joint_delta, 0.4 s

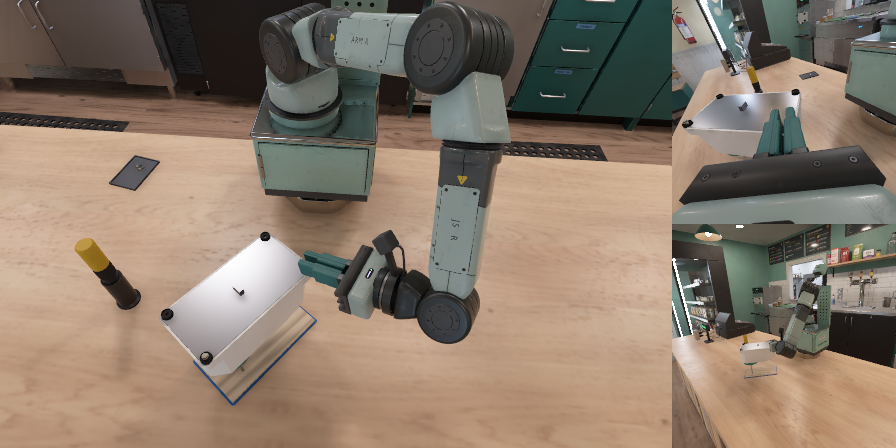R joints -46 64 -24 89 -25 93 -32, 381 30 218, -37 -91 -20, -92 38 0, 8. Camera 726 97 756, -62 -5 -78, -8 100 1

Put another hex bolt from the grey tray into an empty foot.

R518494527500484508517492
